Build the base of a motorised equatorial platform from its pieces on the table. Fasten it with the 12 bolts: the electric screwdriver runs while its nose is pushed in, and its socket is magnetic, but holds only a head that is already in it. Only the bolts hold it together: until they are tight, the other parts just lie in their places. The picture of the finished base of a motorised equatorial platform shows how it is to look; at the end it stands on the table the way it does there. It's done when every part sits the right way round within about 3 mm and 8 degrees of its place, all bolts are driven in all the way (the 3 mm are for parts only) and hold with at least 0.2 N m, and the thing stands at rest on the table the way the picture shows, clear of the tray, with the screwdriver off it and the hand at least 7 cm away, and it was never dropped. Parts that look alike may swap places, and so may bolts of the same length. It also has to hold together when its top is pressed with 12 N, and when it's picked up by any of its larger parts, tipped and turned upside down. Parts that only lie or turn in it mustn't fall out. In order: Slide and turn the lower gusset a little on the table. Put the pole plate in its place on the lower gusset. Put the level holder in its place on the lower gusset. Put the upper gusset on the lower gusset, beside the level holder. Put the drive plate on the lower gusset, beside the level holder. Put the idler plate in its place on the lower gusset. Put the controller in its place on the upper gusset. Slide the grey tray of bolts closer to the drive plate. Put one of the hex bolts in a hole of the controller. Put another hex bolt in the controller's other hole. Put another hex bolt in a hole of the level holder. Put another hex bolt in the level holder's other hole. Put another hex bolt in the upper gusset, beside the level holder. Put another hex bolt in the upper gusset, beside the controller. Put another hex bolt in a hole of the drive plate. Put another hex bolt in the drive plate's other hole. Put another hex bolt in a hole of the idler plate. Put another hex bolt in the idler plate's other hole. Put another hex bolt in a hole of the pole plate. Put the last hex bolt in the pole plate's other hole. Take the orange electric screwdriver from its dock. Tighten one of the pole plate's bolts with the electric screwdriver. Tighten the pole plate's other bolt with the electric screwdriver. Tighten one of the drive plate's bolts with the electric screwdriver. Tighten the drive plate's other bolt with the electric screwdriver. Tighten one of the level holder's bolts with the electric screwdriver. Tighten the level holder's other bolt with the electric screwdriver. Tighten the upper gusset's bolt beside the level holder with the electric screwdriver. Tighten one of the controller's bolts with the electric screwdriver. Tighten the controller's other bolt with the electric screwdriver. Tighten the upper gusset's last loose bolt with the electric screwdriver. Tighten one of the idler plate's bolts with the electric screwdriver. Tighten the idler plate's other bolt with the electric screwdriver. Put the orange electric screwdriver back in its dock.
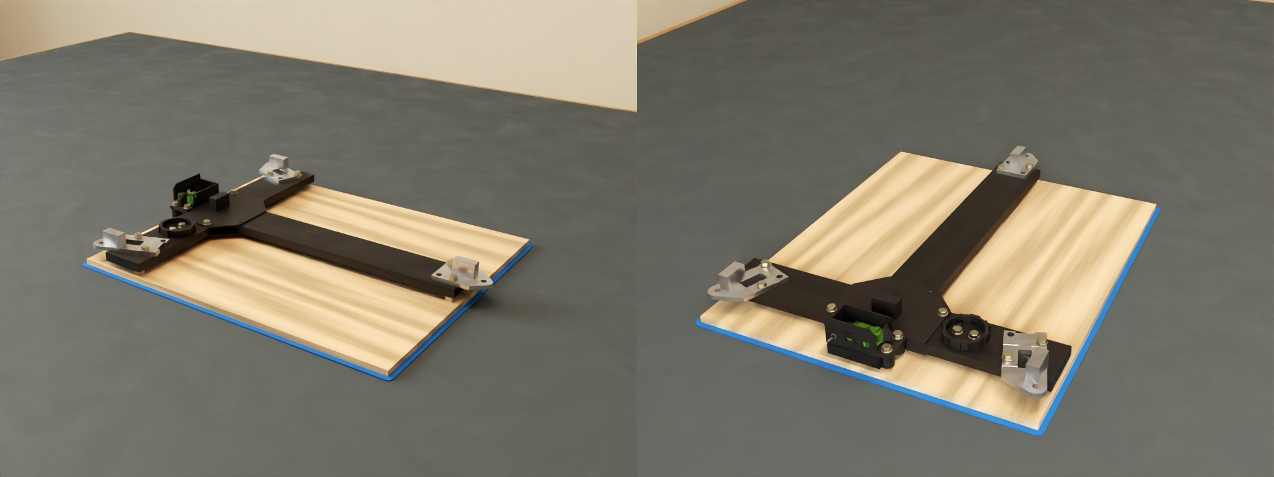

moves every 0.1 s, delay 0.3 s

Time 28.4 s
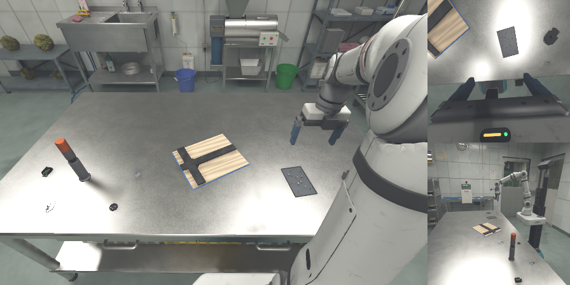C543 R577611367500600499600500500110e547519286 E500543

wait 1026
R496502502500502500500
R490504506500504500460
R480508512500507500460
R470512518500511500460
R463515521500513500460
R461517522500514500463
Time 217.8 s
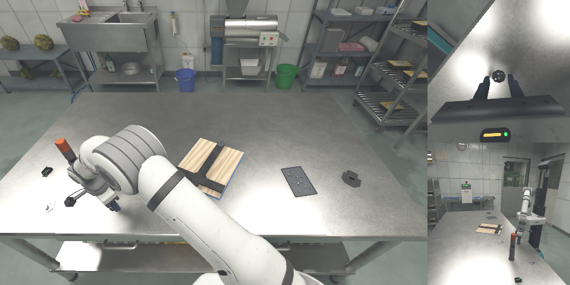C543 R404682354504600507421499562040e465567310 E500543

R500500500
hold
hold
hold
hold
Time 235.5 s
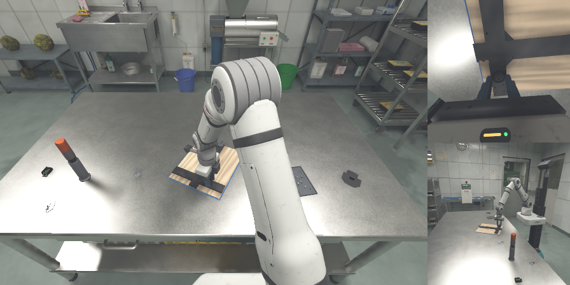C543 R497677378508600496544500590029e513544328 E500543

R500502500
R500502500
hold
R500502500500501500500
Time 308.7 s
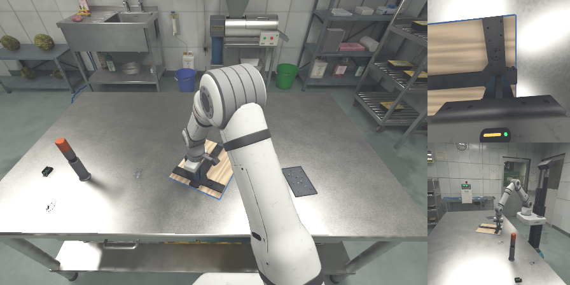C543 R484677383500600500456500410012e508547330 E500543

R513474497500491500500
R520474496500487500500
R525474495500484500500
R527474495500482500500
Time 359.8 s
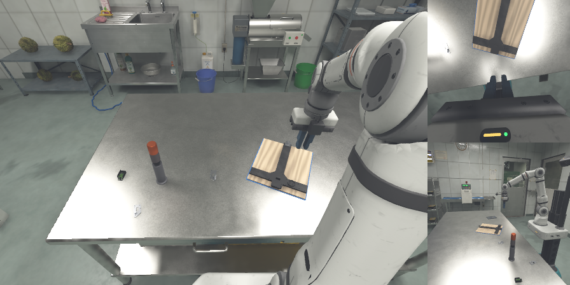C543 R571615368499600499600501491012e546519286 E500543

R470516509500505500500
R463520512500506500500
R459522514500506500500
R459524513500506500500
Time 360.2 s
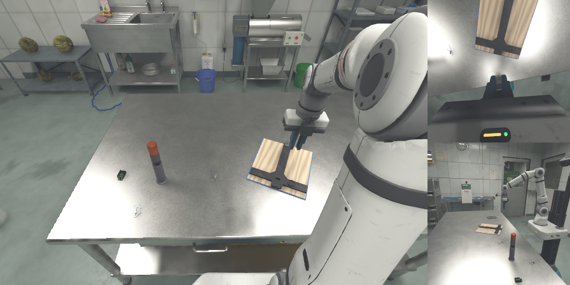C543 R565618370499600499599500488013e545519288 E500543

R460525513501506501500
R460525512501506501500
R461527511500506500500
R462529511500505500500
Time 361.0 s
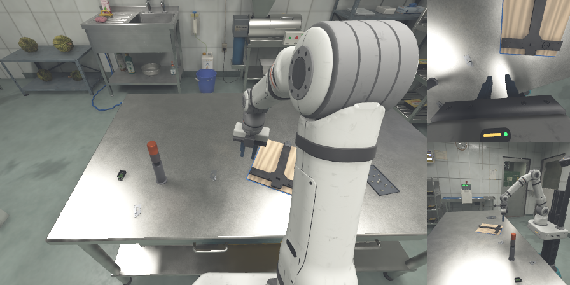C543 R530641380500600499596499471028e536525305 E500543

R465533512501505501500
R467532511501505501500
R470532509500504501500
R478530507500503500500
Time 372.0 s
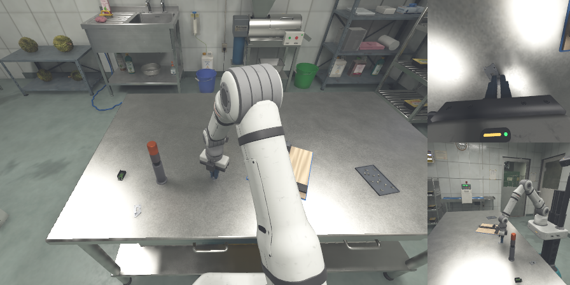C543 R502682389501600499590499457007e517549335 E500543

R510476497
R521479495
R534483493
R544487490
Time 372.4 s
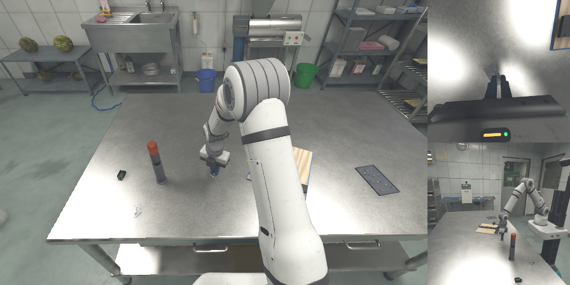C543 R503674388501600500590499457008e519544330 E500543

R549490489
R550492488
R550493488
R550494488500499500500
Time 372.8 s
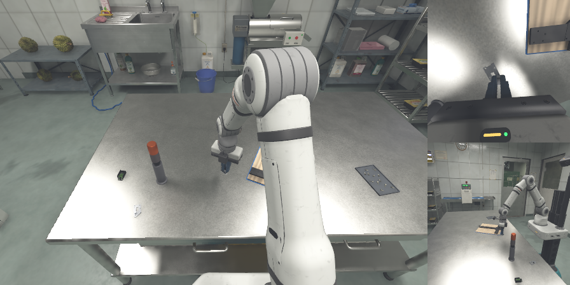C543 R519666385500600500590500457007e530536324 E500543

R550496488
R550498488
R551500487
R551502488
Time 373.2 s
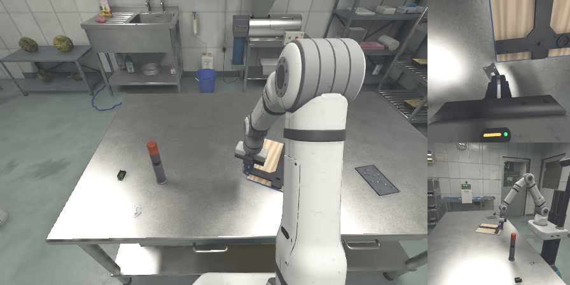C543 R541663380500600500591500458007e541533319 E500543

R551503488499500500500
R550504489
R550505489
R547508489
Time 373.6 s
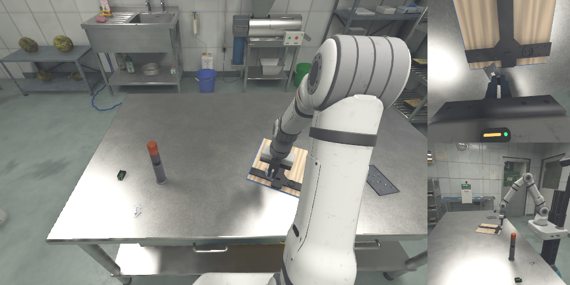C543 R561663375499600500591501458007e549532317 E500543

R542511490
R534515492
R520519495
R509519498
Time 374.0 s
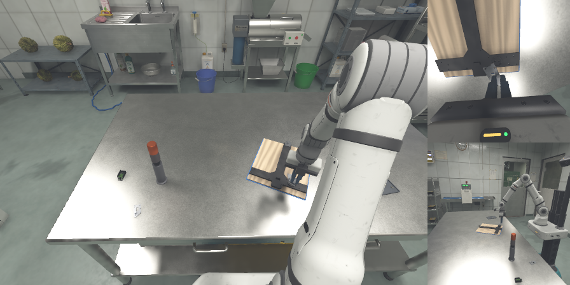C543 R582666370499600499591501458007e560534317 E500543

R503514500
R501509500
hold
hold
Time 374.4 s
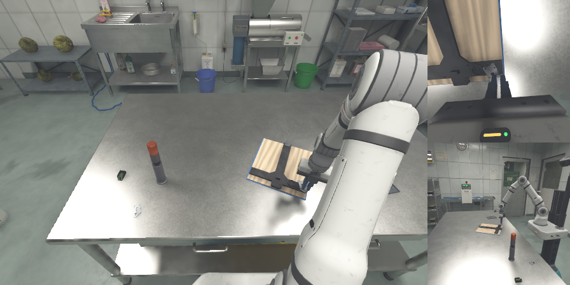C543 R592673368499600499591500458007e567538320 E500543

hold
R499500500
hold
hold
hold
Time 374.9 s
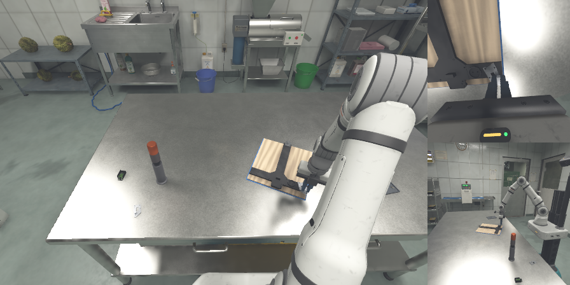C543 R592675368499600499591500458007e568540321 E500543

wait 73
R500500500
R500501500
R500503500501500499500
R500504500
R500504500
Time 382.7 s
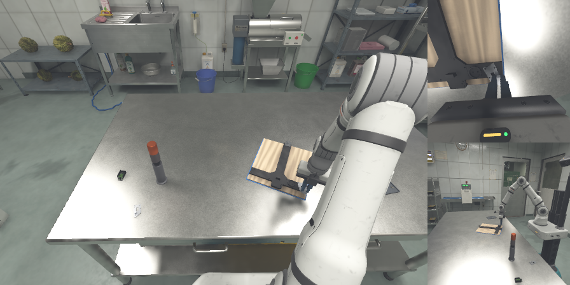C543 R592676368499600499591500458007e568540321 E500543

R500503500
R500502500
hold
hold
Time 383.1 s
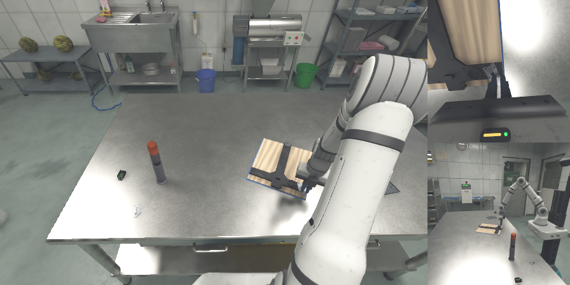C543 R592677368500600500591500458007e568540322 E500543

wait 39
R500500500
hold
R500500500500500500515
R500500500500500500505
hold
hold
hold
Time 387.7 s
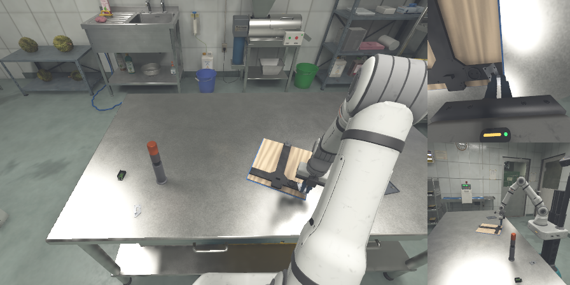C543 R592677368500600500591500458013e568540322 E500543

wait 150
R500499500
R500496500
R500492500
R496486500500499500500
R491481500500498500516
R479483501500496500500
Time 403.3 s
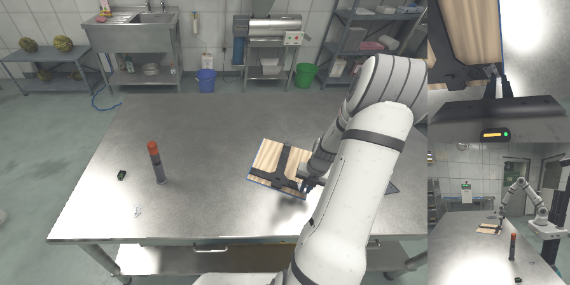C543 R592677368500600500591500458012e568540322 E500543

R467488502500495500500
R457492503500493500500
R452494503500492500500
R450496503500491501500
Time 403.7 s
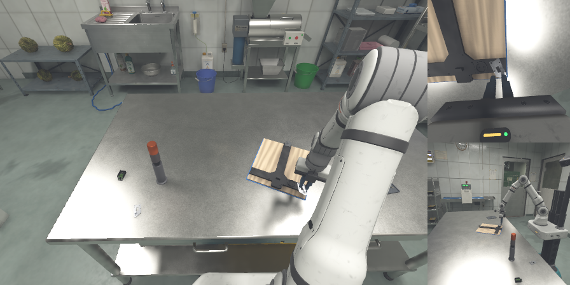C543 R588670368500600500592500461016e564536318 E500543

R450496503500491501500
R450497502500491500500
R450497501500492500500
R449497501500492501500
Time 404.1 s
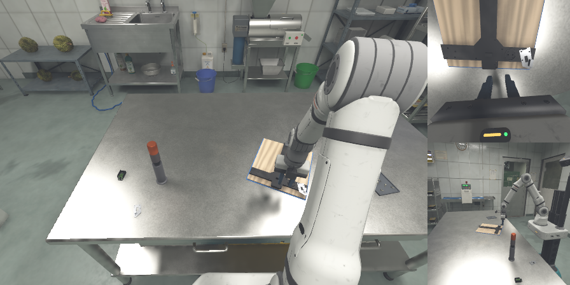C543 R568667370501600500596499472028e553532317 E500543

R449497500499491501500
R449498499499491501500
R449499499500491501500
R449499498500491501500
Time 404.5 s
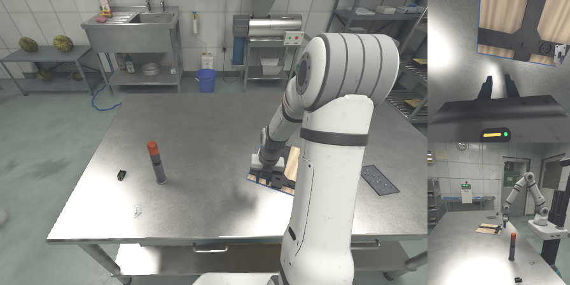C543 R545666370501600500599499485028e542531316 E500543

R449500496500491500500
R450501495500491500500
R450501495500491501500
R450501494500492501500
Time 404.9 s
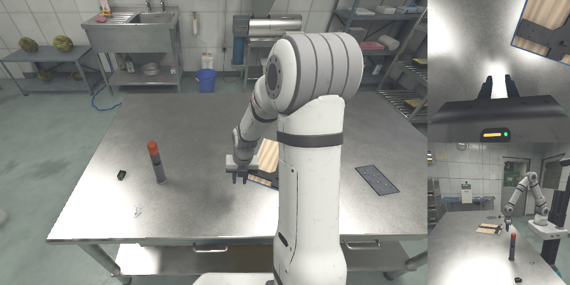C543 R523665370501600499600499499028e531531315 E500543

R449502492499492501500
R449502491499491501500
R450503491500491500500
R451504490500491500500
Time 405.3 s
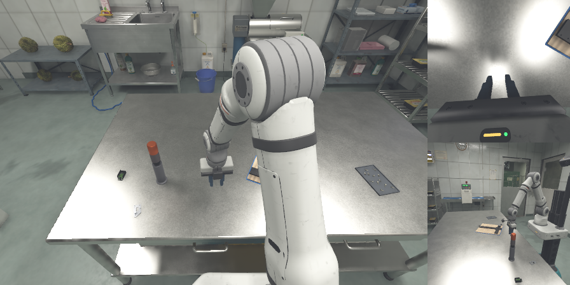C543 R498666367501600500599499513028e517533314 E500543

R452505489500491501500
R453506488500491501500
R452505487500491501500
R452506487500491501500
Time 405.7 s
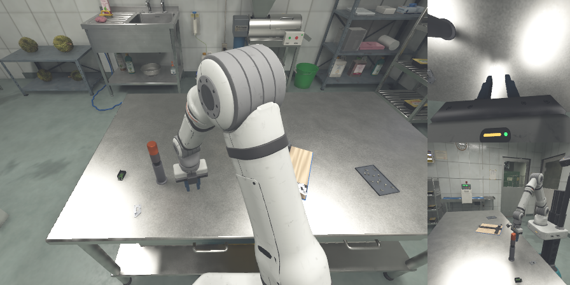C543 R479667363502600499597498525028e508535314 E500543

R452506486499491500500
R452506485499491500500
R452507485500491501500
R455507485500491501500
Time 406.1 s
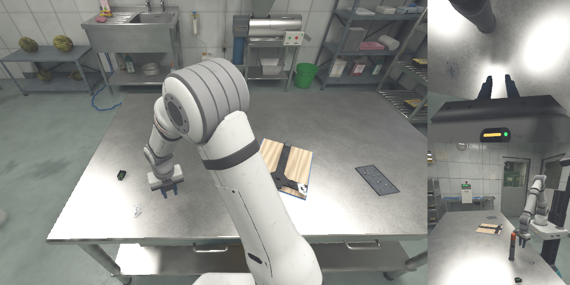C543 R455670357501600499592499540028e493541312 E500543

R458507486500491501500
R467506489500494501500
R478503492500496500500
R489501496
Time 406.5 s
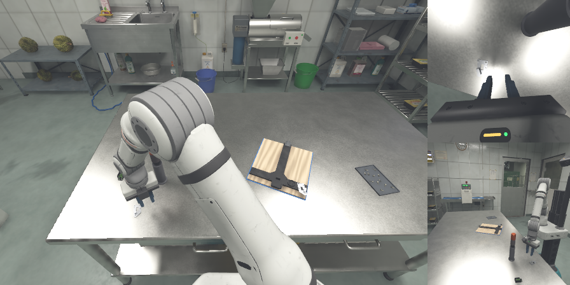C543 R437673351502600499586499551028e485545310 E500543

hold
hold
hold
hold
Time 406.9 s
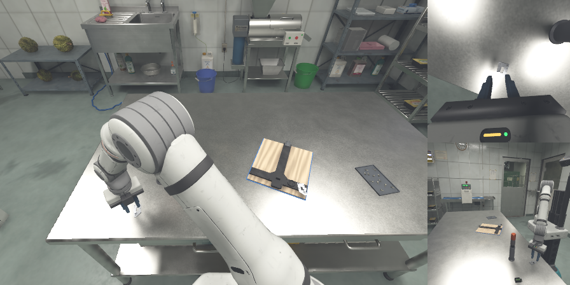C543 R427674347502600499582499557028e479549308 E500543

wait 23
R500502500
R500505500500500500489
R500509501
R501512501
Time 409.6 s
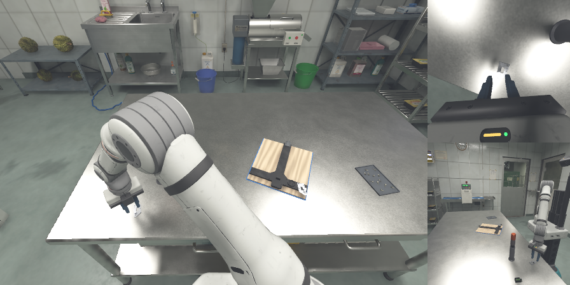C543 R427674347501600499582499557028e478550308 E500543

R501512500
R500510499
R500507499
R500504500
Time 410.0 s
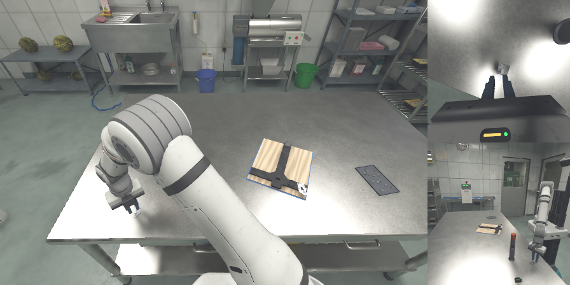C543 R427678347501600499582499557017e477551309 E500543

hold
hold
R500500500500500501483
hold
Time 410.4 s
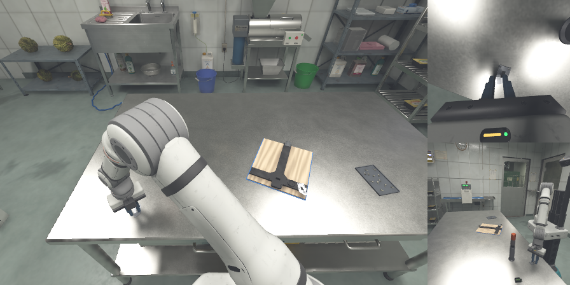C543 R427681347502600499582499557017e476553310 E500543

hold
hold
hold
hold
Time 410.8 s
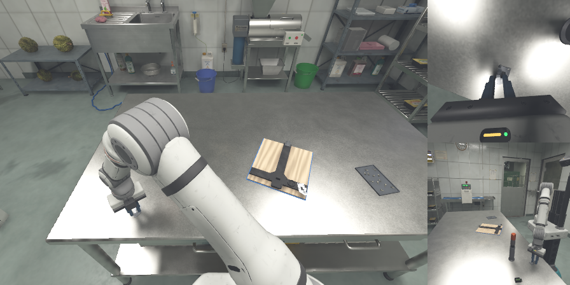C543 R427682347501600499582500557016e476553310 E500543

hold
hold
hold
hold
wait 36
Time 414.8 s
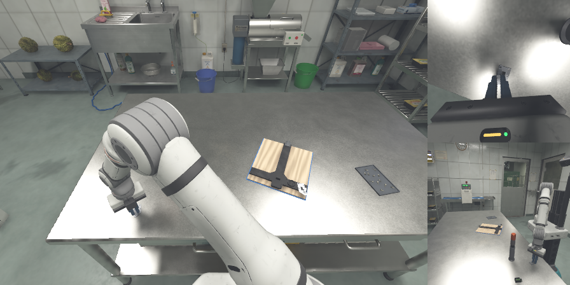C543 R427682347501600499582500557007e476553310 E500543

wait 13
R500496500
R500491500
R500483500
R501477500
R507476502500501499500
R515478505500503499500
R527483510499506499500
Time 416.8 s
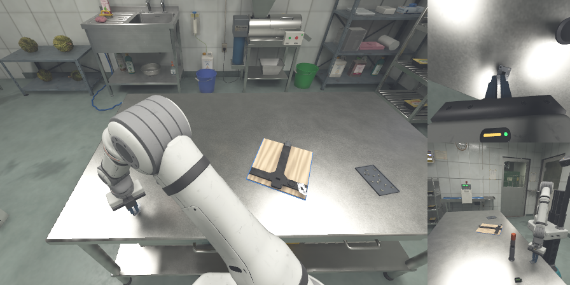C543 R427676347500600499582500557007e479549308 E500543

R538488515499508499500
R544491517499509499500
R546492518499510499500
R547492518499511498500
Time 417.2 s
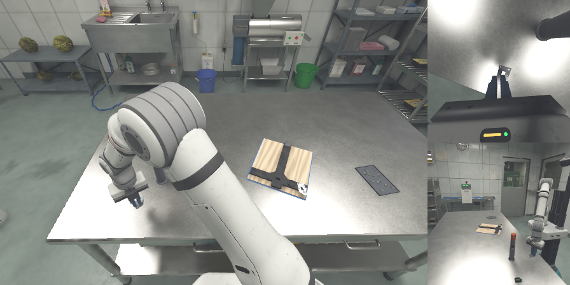C543 R434668350501600499585499553007e484544308 E500543

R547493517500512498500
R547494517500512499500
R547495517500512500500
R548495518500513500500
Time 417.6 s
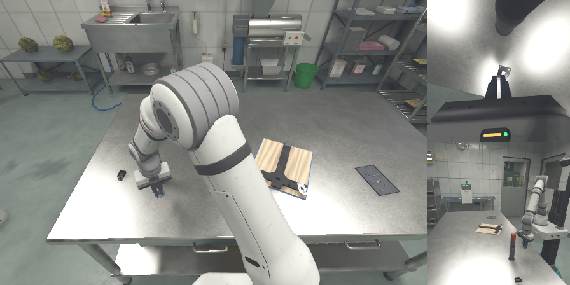C543 R453665357502600497592499539007e496539311 E500543

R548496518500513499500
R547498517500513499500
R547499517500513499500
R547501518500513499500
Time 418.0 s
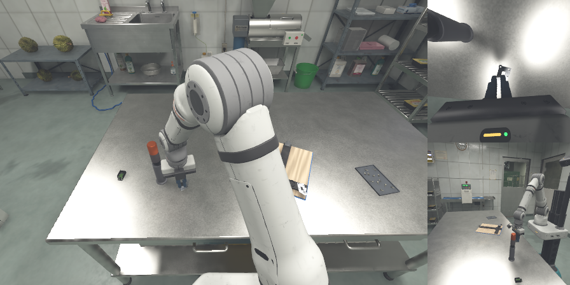C543 R477662366502600496598499518007e510535314 E500543

R547502519501513500500
R547503518501513500500
R548503517501513500500
R547504517501513499500
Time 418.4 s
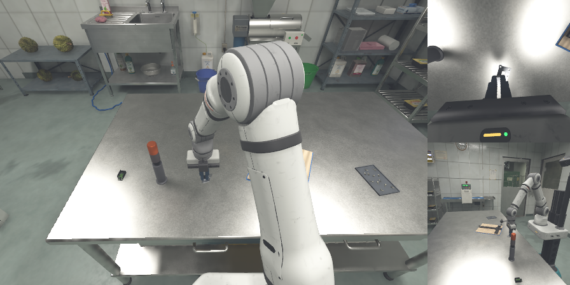C543 R498662374501600495600499499007e520534318 E500543

R547505518501513499500
R547506518501512500500
R547506518501512500500
R542508516502511499500
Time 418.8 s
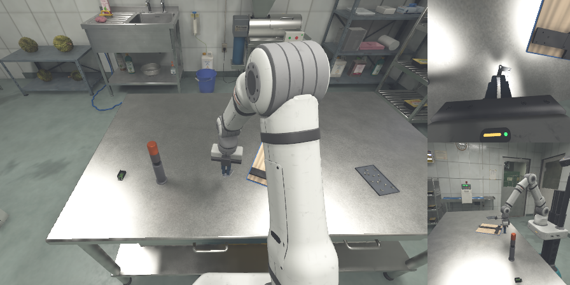C543 R516664380500600496598499481007e527535322 E500543

R534511513502509499500
R522516508501506500500
R512519504
R504516502501501499500
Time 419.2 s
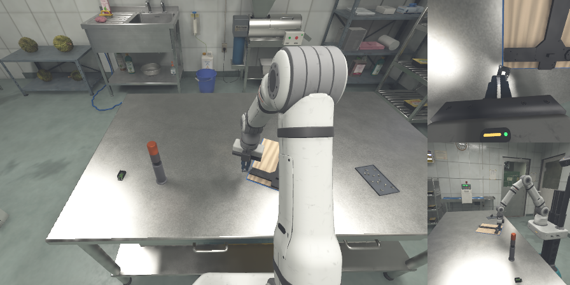C543 R537667389500600498593500462007e539539328 E500543

R501510500
R500505499500500500500
hold
hold
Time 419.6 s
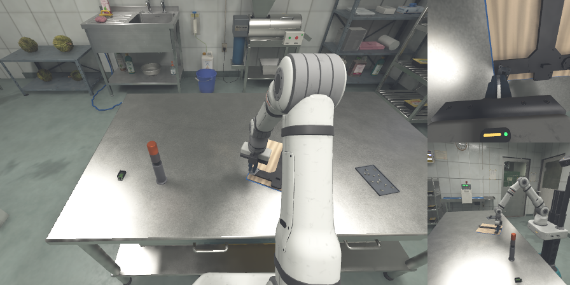C543 R542674390500600499591500458007e540543332 E500543

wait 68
R500500500
R500501501
R500502501
R500502501
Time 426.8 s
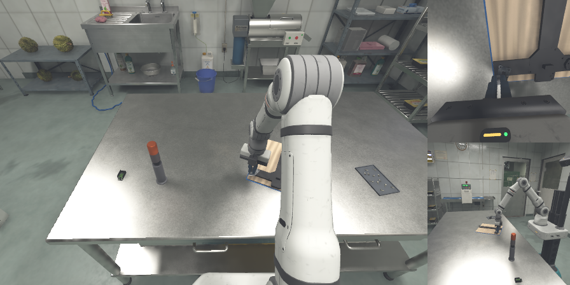C543 R542675390500600499591500458007e540543333 E500543

R500502500
R501502500
R501502500
R500502500
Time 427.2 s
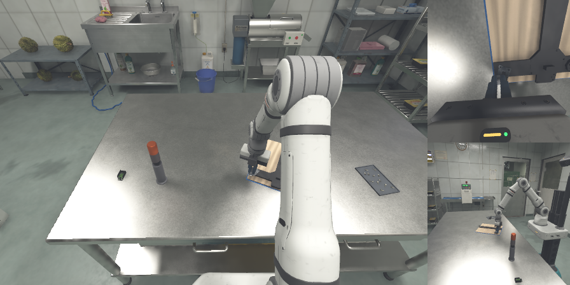C543 R542676391500600499591500458007e540544333 E500543

hold
R500502500
hold
hold
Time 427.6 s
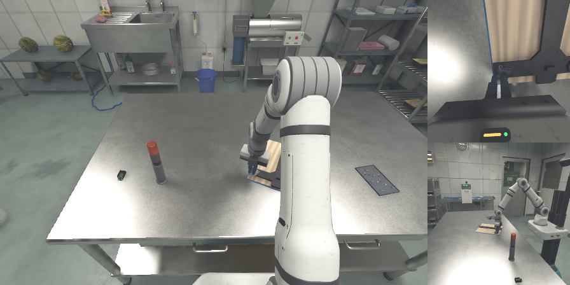C543 R542677391500600499591500458007e540545334 E500543

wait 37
R500500500
hold
hold
R500499500501500500515
R500499500501500500505
hold
hold
hold
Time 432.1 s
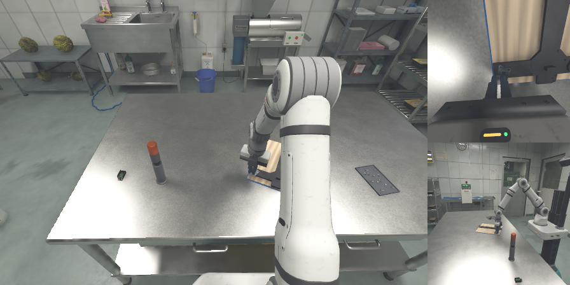C543 R542677391500600499591500458007e540544334 E500543

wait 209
R500496500
R499492499
R496486498500499500500
R491481497499499500531
